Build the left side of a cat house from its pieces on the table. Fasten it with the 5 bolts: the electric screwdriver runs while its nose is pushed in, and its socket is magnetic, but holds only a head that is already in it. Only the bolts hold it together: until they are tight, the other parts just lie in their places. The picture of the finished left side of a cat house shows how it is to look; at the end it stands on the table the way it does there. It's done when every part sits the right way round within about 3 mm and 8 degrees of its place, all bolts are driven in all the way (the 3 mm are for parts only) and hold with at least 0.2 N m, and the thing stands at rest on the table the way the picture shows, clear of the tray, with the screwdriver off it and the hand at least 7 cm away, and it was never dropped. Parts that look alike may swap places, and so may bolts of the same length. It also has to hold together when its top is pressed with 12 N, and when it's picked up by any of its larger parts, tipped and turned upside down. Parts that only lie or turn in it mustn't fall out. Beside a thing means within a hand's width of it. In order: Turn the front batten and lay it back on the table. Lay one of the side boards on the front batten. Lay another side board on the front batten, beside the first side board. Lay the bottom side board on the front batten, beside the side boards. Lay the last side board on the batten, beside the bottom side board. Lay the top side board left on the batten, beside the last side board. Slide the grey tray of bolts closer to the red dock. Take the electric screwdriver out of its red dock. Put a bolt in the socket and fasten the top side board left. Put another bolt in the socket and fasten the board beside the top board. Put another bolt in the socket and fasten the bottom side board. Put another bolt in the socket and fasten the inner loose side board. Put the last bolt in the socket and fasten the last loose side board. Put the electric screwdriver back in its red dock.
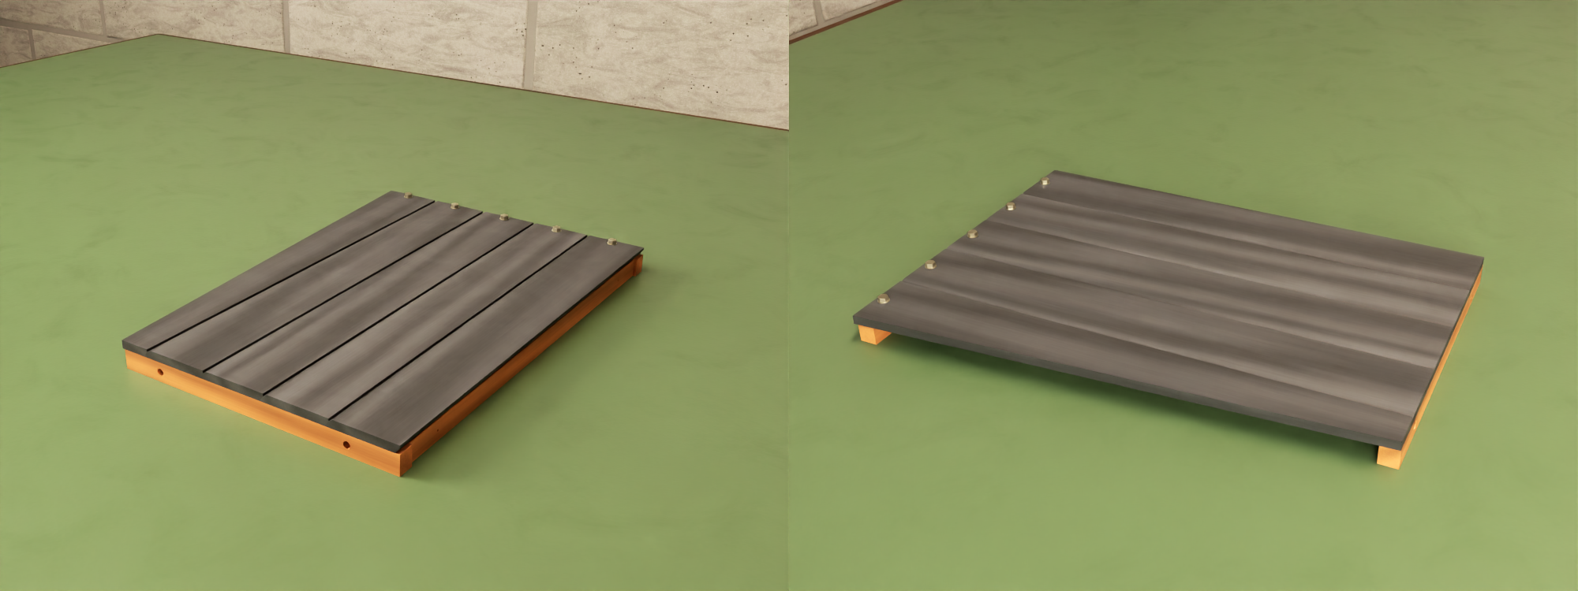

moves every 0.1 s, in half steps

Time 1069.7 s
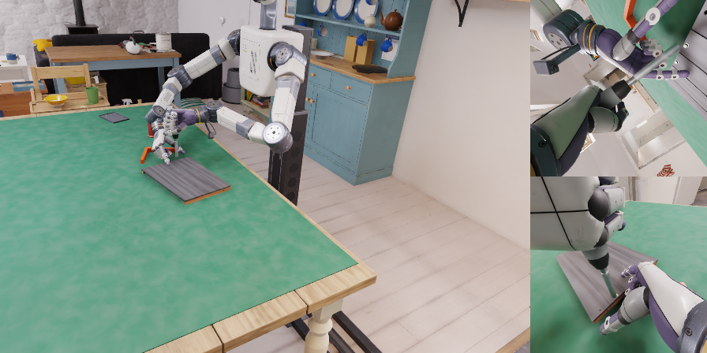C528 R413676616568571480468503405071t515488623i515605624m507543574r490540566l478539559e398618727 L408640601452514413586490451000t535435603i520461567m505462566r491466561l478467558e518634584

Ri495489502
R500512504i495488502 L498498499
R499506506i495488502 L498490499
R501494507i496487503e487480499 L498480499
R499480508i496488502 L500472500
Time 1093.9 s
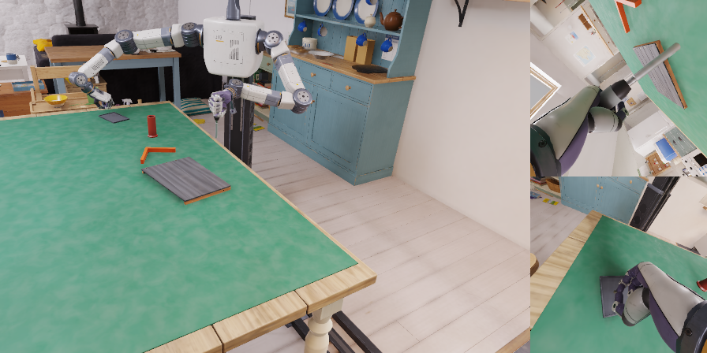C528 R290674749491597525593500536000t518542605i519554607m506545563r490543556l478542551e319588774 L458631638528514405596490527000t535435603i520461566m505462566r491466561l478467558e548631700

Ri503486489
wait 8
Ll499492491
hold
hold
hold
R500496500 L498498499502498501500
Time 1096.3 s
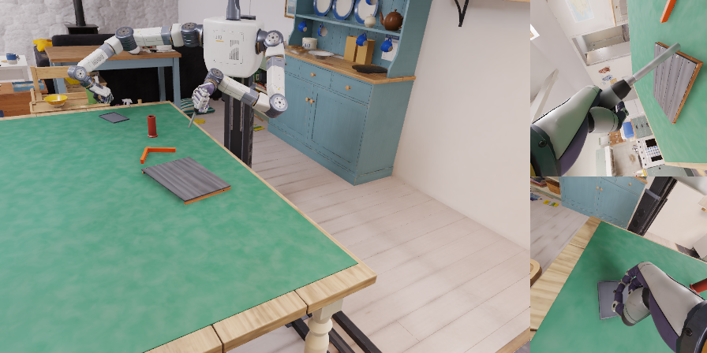C528 R290666749491597525593500536000t519542606i519554607m506545563r490543556l478542551e319584778 L443627632545545423582514556000t535435603i520461566m505462566r491466561l478467558e518638697

L459482485516476529500
L461482485514478528500l500492491
R500500500 L463484489513480525500
Rt502513492 L472486490511484520500m500492492e451490492
L482490492507490514500
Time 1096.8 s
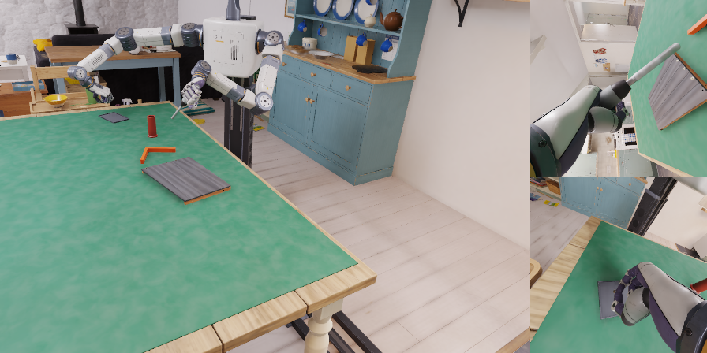C528 R290666749491597525593500536000t519542606i519554607m506545563r490543556l478542551e319585778 L435624630546561436568523570000t535435603i520461566m505462566r491466561l478467558e500636696

L489494495505494509500
hold
Li500493490
hold
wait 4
Ll499492491
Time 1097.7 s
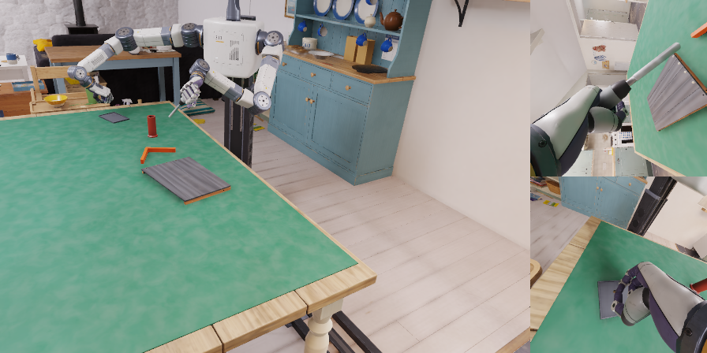C528 R290666749491597525593500536000t519542606i519554607m506545563r490543556l478542551e319585778 L433623629546564438565523572000t535435603i520461566m506462566r491466561l478467558e497635696

B501501498
B505505492
B511511482
B518518471
Ri503485488 B524525460
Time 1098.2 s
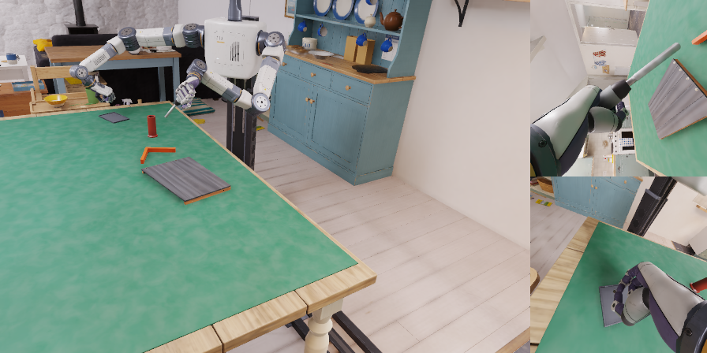C528 R292666754493597525595500530000t519542606i519554607m506545563r490543556l478542551e322585780 L427623625542564435570524568000t535435603i520461566m506462566r491466561l478467558e496635689

B529532450
B533539442
Lm499492492 B536545435
B537551430
L501500498501500503500 B536557425
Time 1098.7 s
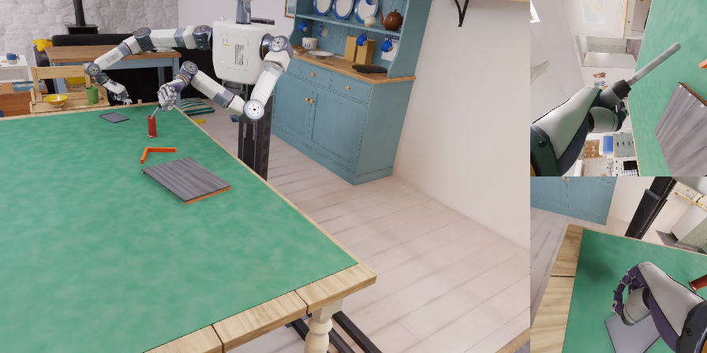C528 R307666769499597526600500507000t519542606i519554607m506545563r490543556l478542551e340585788 L409623612526564427583523550000t535435603i520461566m505462566r490466561l478467558e490635661

Li501492490l500492491 B534560424
B531562423
B527564423
B522562427
B518559431
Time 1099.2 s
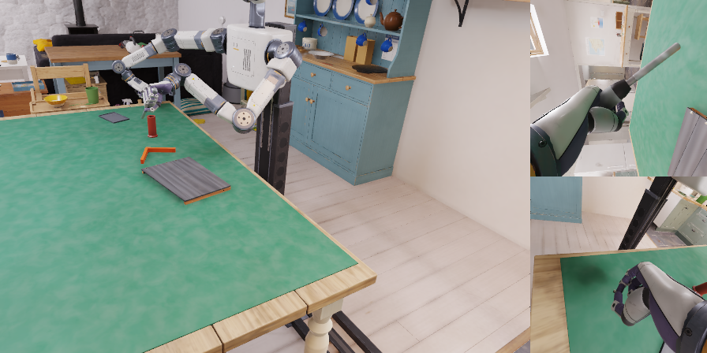C528 R335666784505597526598500482000t519542605i519554607m506545563r490543556l478542551e375585794 L394623607506564423593524528000t535435603i520461566m505462566r490466561l478467558e483635630

B513554437
B509548444
B506541452
Li501492491 B503531463
B501523473
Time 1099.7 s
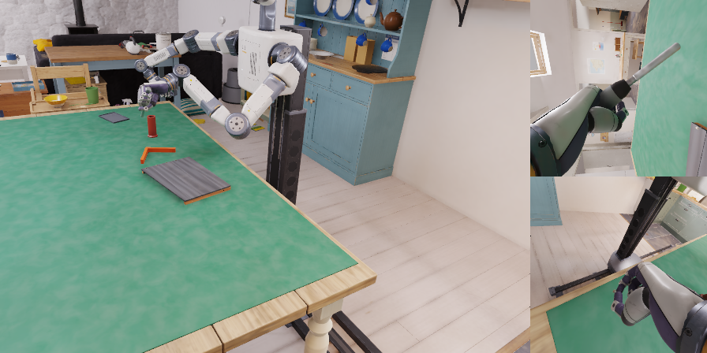C528 R365666794510597524592500462000t519542605i519554607m506545563r490543556l478542551e404585796 L386623609490564424597524508000t535435603i520461566m505462566r490466561l478467558e478635614

L498498504 B500514484
hold
Rt501513493
hold
hold
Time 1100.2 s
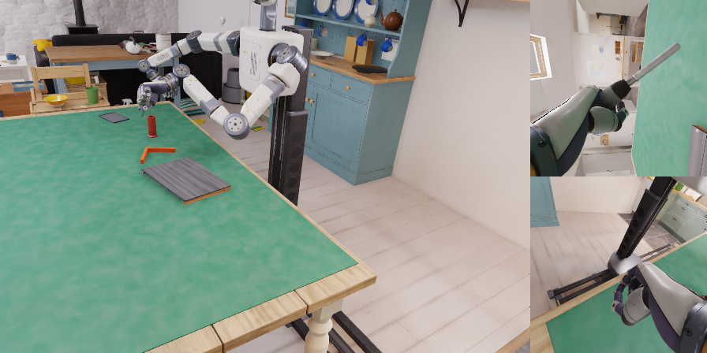C528 R367666796511597524592500460000t519542606i519554607m506545563r490543556l478542551e408585796 L385623610489564424597524506000t535435603i520461566m505462566r490466561l478467558e478635612

hold
hold
hold
hold
hold
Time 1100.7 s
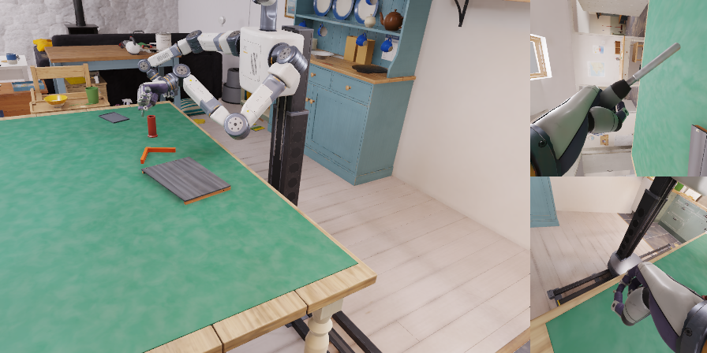C528 R368666795511597524592500460000t519542606i519554607m506545563r490543556l478542551e408585796 L386623609489564424597524506000t535435603i520461566m505462566r490466561l478467558e478636612

hold
hold
Lm500491492
hold
Li500492491
Ri503485487
Rt501512493
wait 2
Ll499492492
R501498498
R501494487503504499500
